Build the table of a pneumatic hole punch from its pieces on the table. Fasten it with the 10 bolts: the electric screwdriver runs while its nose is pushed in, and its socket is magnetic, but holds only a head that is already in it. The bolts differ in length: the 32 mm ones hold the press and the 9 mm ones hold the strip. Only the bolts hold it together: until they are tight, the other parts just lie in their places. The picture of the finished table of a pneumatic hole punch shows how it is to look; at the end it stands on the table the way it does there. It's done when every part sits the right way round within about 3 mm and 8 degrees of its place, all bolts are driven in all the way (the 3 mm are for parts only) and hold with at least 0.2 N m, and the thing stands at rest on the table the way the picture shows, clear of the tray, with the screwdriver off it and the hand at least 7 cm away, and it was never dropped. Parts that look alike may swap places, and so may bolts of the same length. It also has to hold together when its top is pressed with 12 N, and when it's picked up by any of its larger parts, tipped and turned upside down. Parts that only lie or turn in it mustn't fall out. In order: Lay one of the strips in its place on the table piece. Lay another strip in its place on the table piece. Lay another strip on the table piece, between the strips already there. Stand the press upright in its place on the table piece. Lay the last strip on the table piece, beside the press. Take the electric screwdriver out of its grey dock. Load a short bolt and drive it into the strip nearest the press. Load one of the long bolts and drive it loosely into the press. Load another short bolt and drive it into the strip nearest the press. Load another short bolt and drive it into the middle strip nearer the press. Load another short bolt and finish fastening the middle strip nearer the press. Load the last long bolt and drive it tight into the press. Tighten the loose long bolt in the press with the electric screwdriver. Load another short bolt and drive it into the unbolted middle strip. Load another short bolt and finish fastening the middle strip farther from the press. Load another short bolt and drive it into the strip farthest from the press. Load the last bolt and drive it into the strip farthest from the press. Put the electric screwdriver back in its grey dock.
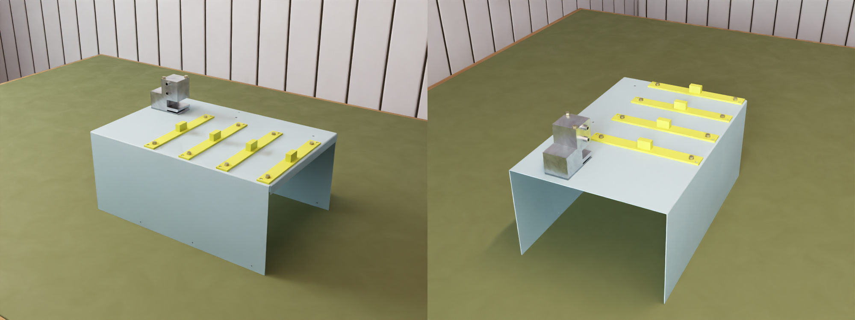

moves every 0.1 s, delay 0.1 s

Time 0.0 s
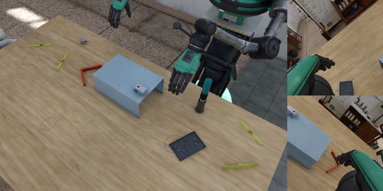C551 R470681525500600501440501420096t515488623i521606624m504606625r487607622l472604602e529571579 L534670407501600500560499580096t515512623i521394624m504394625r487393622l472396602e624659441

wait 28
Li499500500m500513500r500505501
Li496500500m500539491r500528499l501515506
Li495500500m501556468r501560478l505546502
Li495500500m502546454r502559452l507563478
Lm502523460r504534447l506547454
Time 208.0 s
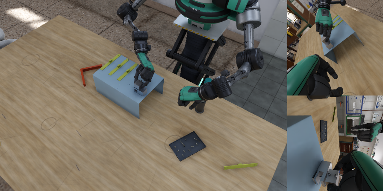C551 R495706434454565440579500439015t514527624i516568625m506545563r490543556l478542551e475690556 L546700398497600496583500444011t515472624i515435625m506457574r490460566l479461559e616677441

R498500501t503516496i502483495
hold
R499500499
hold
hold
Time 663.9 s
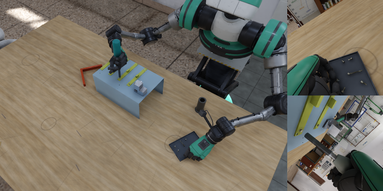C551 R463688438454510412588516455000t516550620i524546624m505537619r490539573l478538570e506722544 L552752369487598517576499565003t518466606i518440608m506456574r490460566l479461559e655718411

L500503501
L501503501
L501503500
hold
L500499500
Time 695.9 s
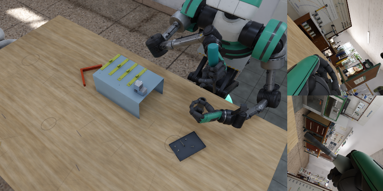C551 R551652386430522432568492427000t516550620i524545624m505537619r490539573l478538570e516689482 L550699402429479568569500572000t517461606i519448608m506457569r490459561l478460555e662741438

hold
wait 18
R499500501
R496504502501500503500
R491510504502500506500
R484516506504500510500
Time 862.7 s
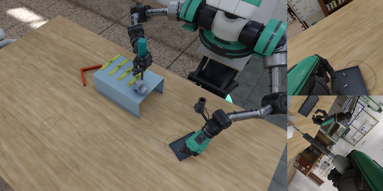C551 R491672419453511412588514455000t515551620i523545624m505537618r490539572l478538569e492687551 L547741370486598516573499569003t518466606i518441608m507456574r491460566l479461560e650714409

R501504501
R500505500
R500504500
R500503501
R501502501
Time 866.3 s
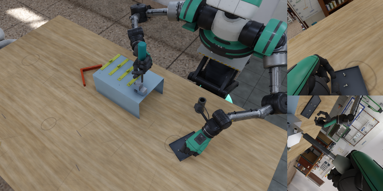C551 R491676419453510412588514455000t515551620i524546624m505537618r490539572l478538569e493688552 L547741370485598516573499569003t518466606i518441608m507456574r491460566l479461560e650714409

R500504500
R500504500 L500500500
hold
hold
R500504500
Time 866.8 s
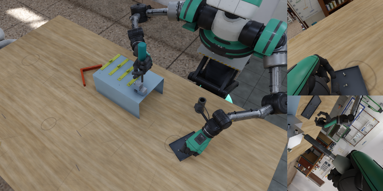C551 R491677419453511412588514455000t515551620i523545624m505537618r490539572l478538569e493688552 L547741370485598516573499569003t518466606i518441608m507456574r491460566l479461560e650714409

hold
hold
R501504501
hold
R500504501
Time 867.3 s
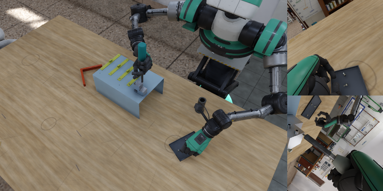C551 R491677419453511412588514455000t515551620i523545624m505537618r490539572l478538569e493688552 L547741370485598516573499569003t518466606i518441608m507456574r491460566l479461560e650714409

R500504500
R500505500
hold
hold
hold
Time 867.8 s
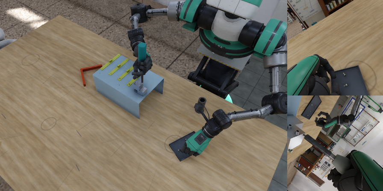C551 R491678419453511412588514455000t515551620i523545624m505537618r490539572l478538569e493688552 L547741370485598516573499569003t518466606i518441608m507456574r491460566l479461560e650714409

hold
hold
hold
R500505501
hold
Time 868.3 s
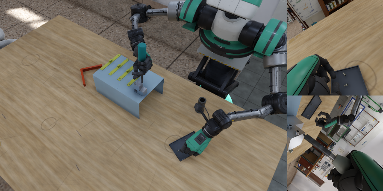C551 R491678419453511412588514455000t515551620i523545624m505537618r490539572l478538569e493688552 L547741370485598516573499569003t518466606i518441608m507456574r491460566l479461560e650714409

hold
hold
hold
Re508543487
hold
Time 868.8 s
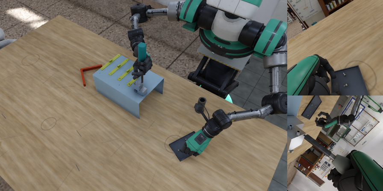C551 R491678419453511412588514455000t515551620i523545624m505537618r490539572l478538569e493688553 L547741370485598516573499569003t518466606i518441608m507456574r491460566l479461560e650714409

hold
hold
hold
R501504500
hold
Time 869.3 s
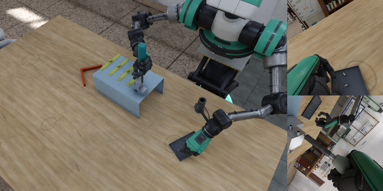C551 R491678419453511412588514455000t515551620i523545624m505537618r490539572l478537569e494699549 L547741370485598516573499569003t518466606i518441608m507456574r491460566l479461560e650714408

hold
R501504501
hold
hold
R500505500
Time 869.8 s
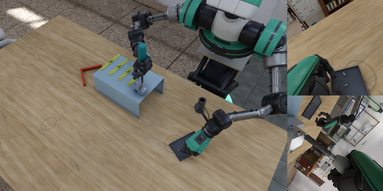C551 R491678419453511412588514455000t515551620i523545624m505537618r490539572l478537569e494699549 L547741370485598516573499569003t518466606i518441608m507456574r491460566l479461560e650714408

hold
hold
hold
hold
hold
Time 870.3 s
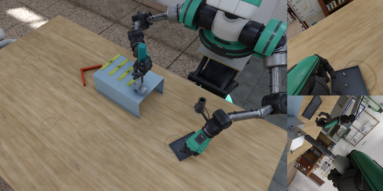C551 R491679419453511412588514455000t515551620i523545624m505537618r490539572l478537569e494699549 L547741370485598516573499569003t518466606i518441608m507456574r491460566l479461560e650714408

R501504501
hold
hold
hold
R501505500
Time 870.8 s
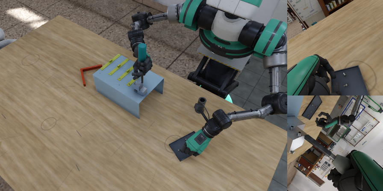C551 R491679419453511412588514455000t515551620i523545624m505537618r490539572l478537569e494699549 L547741370485598516573499569003t518466606i518441608m507456574r491460566l479461560e650714408

hold
hold
R500504501
hold
hold
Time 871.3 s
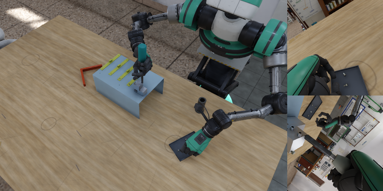C551 R491679419453511412588514455000t515551620i523545624m505537618r490539572l478537569e495699549 L547741370485598516573499569003t518466606i518441608m507456574r491460566l479461560e650714408

Re509527489
hold
hold
hold
R501504501
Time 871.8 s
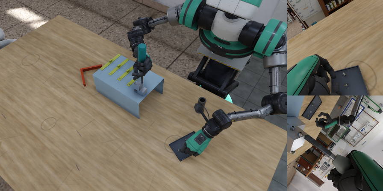C551 R491679419454511412588514456000t515551620i523545624m505537618r490539572l478538569e497706546 L547741370485598517573499569003t518466606i518441608m507456574r491460566l479461560e650714408

hold
R500505500
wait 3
R501505501
hold
hold
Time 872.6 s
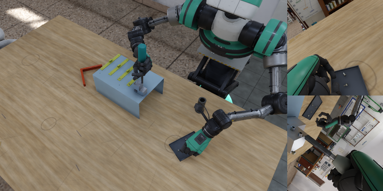C551 R491679419453511412588514455000t515551620i523545624m505537618r490539572l478537569e497705546 L547741370485598516573499569003t518466606i518441608m507456574r491460566l479461560e650714408

hold
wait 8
Re505514495
hold
R500503500
R501500501
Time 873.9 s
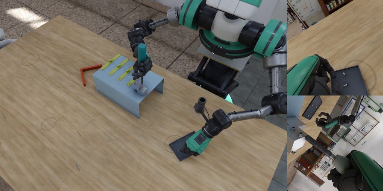C551 R491679419453511412588514455000t515551620i523545624m505537618r490539572l478537569e498709544 L547741370485598516573499569003t518466606i518441608m507456574r491460566l479461560e650714408

R501497501
R501494501
R501491501
R501487502
R501488502
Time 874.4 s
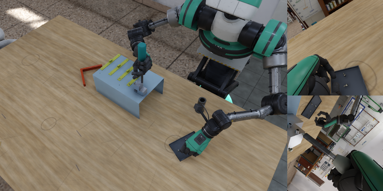C551 R491676419453510412588514455000t515551620i523545624m505537618r490539572l478538569e497708543 L547742370486598517573499569003t518466606i518441608m507456574r491460566l479461560e650714408

R501494501
hold
hold
hold
hold
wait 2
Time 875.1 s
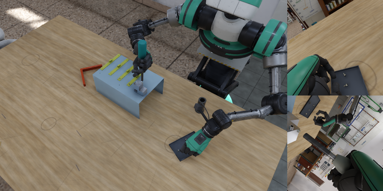C551 R491674419453511412588514455000t515551620i523545624m505537618r490539572l478538569e497707542 L547741370486598516573499569003t518466606i518441608m507456574r491460566l479461560e650714408

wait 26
R496498499
R490496498501499500500
R485496497501499501500
R482497497
R483501497501500501500
